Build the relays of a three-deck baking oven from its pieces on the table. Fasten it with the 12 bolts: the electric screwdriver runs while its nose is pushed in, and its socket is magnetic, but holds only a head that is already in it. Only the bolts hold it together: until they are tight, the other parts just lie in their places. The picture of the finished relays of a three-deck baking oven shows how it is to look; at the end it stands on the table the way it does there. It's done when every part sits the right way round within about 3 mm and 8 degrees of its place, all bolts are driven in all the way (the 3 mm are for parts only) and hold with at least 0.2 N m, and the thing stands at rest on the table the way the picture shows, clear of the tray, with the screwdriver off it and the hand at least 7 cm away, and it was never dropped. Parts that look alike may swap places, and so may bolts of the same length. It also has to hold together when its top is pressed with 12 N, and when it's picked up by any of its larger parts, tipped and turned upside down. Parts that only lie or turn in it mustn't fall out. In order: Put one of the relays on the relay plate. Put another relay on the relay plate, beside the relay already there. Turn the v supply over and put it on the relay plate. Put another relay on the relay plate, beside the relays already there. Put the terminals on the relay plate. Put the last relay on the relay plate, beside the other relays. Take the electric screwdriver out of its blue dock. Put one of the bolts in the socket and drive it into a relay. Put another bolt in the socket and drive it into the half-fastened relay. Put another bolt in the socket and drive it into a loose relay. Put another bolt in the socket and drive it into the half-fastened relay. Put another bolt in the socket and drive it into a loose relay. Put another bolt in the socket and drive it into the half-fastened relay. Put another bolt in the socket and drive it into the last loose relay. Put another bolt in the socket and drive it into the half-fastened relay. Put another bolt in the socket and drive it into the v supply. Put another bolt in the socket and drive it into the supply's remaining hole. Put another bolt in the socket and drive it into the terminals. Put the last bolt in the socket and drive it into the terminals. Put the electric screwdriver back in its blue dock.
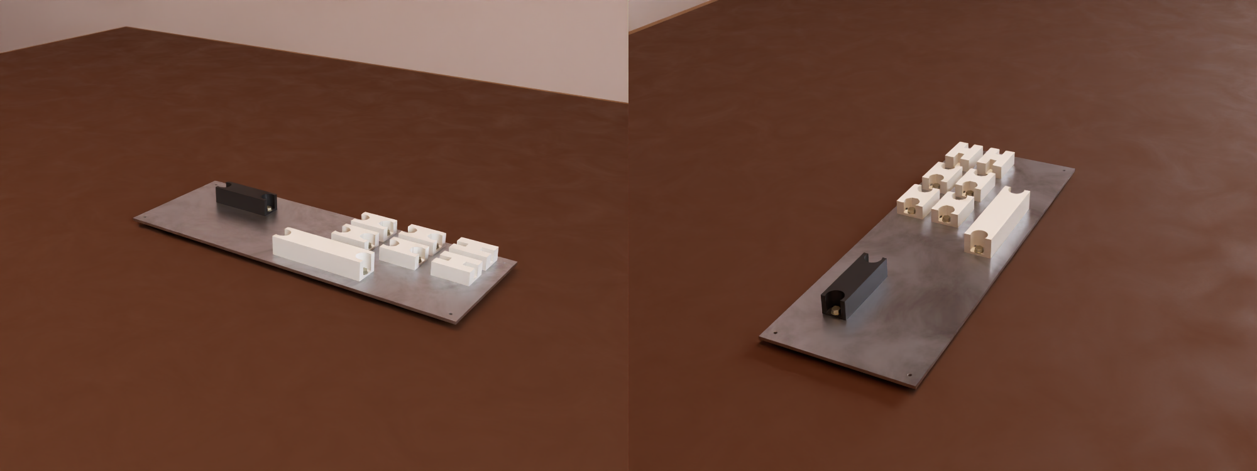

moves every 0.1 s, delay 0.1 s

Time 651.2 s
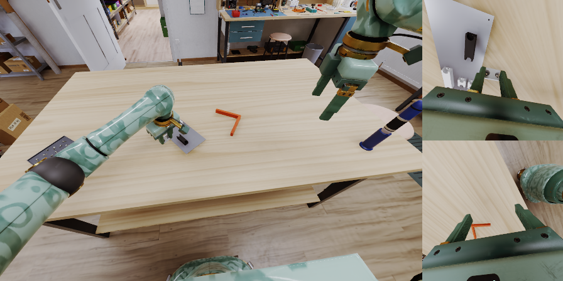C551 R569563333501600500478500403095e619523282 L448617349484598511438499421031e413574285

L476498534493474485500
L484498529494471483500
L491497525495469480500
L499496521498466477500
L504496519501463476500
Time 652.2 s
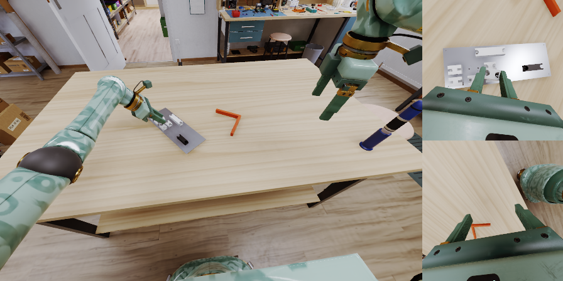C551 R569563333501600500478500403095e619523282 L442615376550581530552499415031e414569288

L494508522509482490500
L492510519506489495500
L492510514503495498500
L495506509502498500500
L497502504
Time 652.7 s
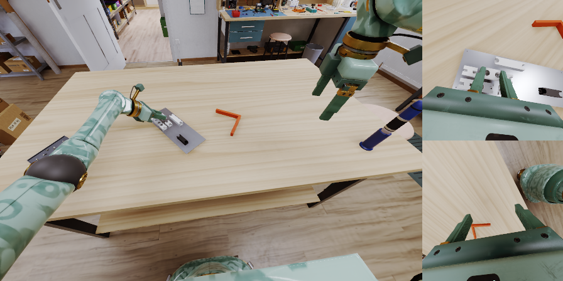C551 R569563333501600500478500403095e619522282 L438619386551570550571499430031e415572286

hold
hold
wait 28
L500500500
L500501500
L501504500
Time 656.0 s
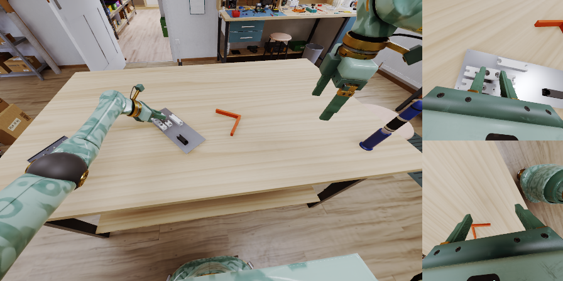C551 R569563333501600500478500403095e619523282 L438620386550570551571500430031e415572286

L500506500
L500506500
L500506500
L500505500
L500503500
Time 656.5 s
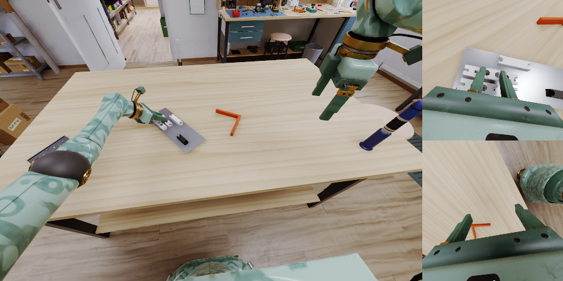C551 R569563333501600500478500403095e619523282 L438623386550570550571499430031e418571288

L500502500500500501500
L500503500
L500504500
hold
hold
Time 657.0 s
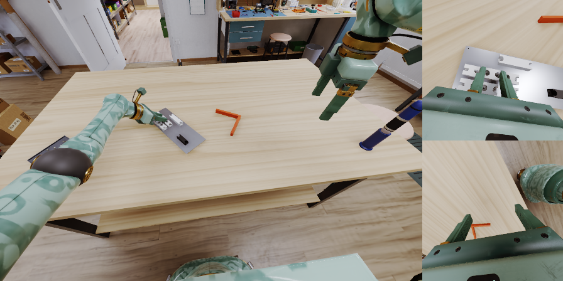C551 R569563333501600500478500403095e619523283 L438624387550571550571500430031e418570289

hold
hold
hold
hold
hold
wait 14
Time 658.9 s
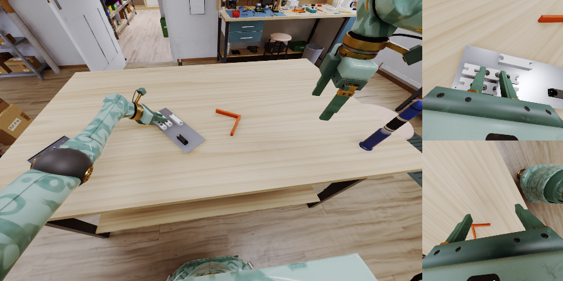C551 R569563333501600500478500403095e619523283 L438624387550571550571500430031e418571288

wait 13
L499501500
hold
hold
hold
L501500499
hold
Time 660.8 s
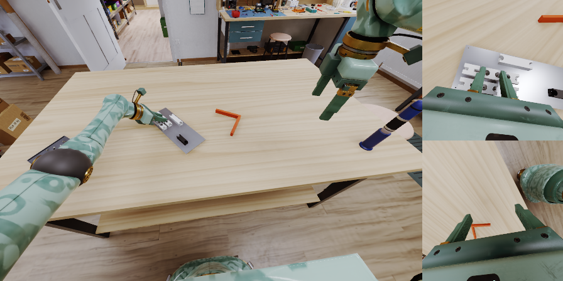C551 R569563333501600500478500403095e619523283 L438624386550571550571500430031e418571288

L502500500
L501501501
L500501501
hold
L499501500
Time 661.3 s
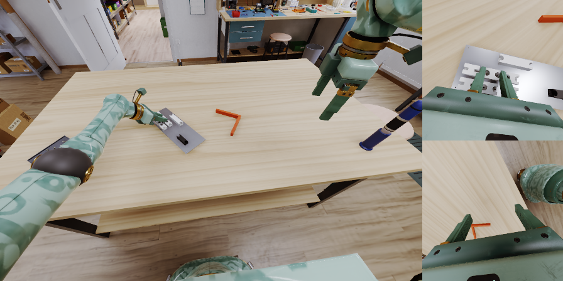C551 R569563333501600500478500403095e619523283 L438624387550571550571500430031e418570288

hold
hold
hold
L499502500
hold
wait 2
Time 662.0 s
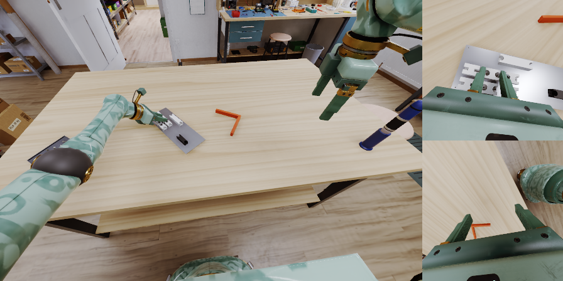C551 R569563333501600500478500403095e619523283 L438624387550570551571500430031e418570288

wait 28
L499501499
L499500499500500500514
L499500499500500500504
hold
hold
hold
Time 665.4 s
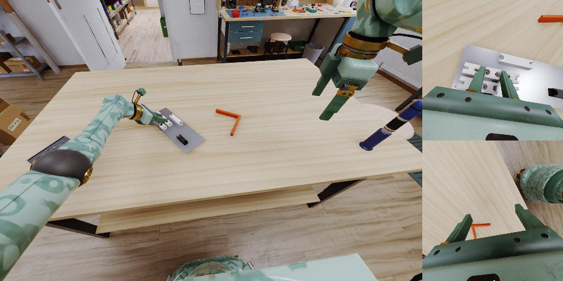C551 R569563333501600500478500403095e619523282 L437624386550570550571500430035e418571288

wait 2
L500498500
L500496500
L500492500
L500488500
L500480499
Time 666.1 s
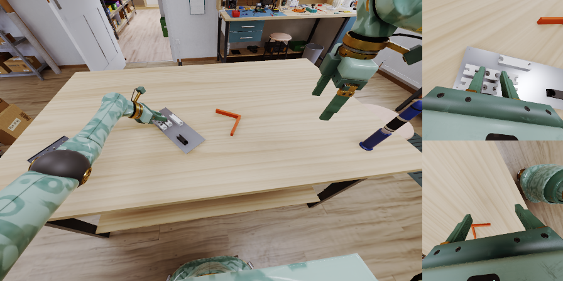C551 R569563333501600500478500403095e619522282 L438621387550570551571500430035e417571287

L500477498
L500482498
L500489499
L500495500
hold
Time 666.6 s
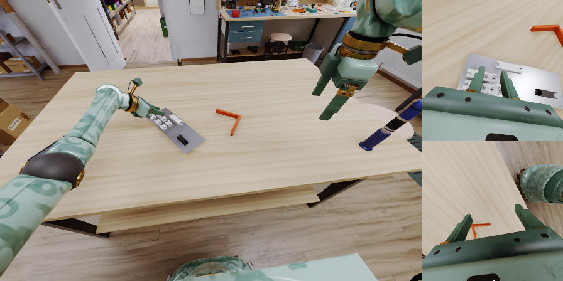C551 R569563333501600500478500403095e619523282 L437613386550571551571500430035e413572286

hold
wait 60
B500498500
B500493500
B500485500
B500477500
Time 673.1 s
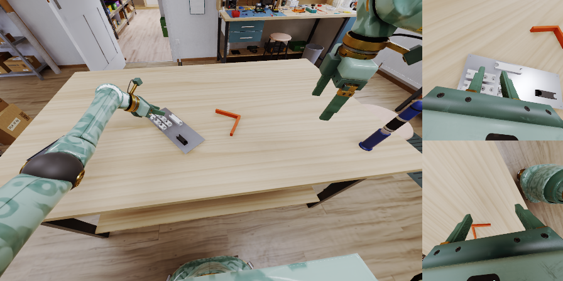C551 R569563333501600500478500403095e620523283 L438613386550570550571500430035e415572286

B500470500
B500463500
B500456501
B500450501
B500446500
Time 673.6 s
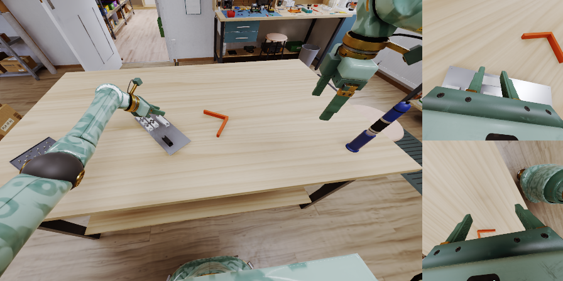C551 R569563333501600500478500403095e619523282 L438613386550570550571500430035e414572286

B500443500
B501440500
B501438500
B500437500
B500438501
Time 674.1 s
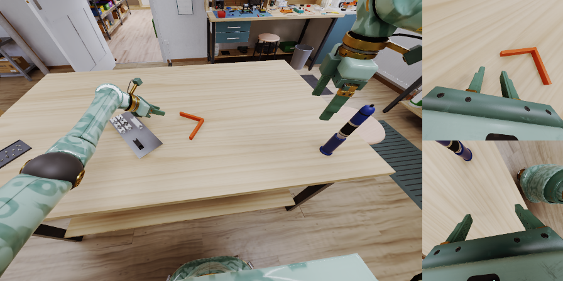C551 R569563333501600500478500403095e619523282 L438613386550570550571500430035e414572286

B500440501
B500442500
B500445500
B500450500
B500456500
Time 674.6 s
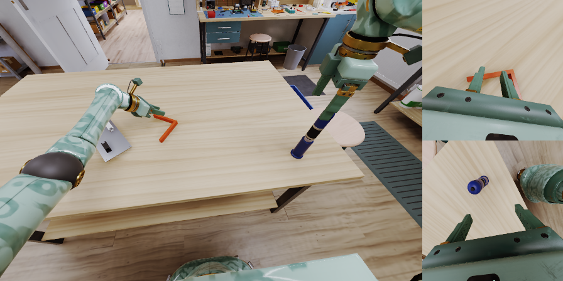C551 R569563333501600500478500403095e621523283 L437613386550571550571500430035e416572286

B500463500
B500470500
B500477500
B500484500
hold
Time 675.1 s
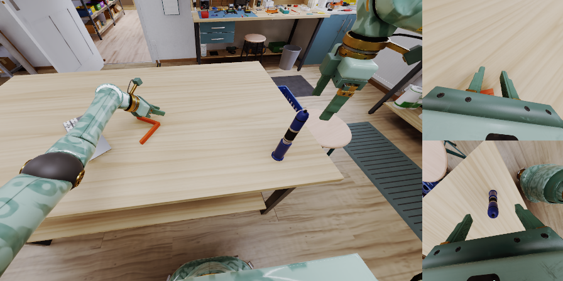C551 R569563333500600500478500403095e619523282 L437613386550571550571500430035e414572286

hold
hold
hold
hold
hold
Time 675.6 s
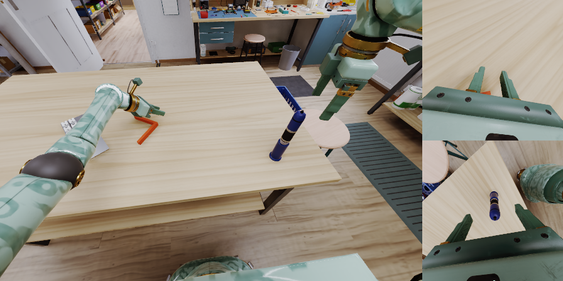C551 R569563333501600500478500403095e619523282 L438613386550570551571500430035e414572286

hold
hold
hold
hold
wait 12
R500499499500500500460
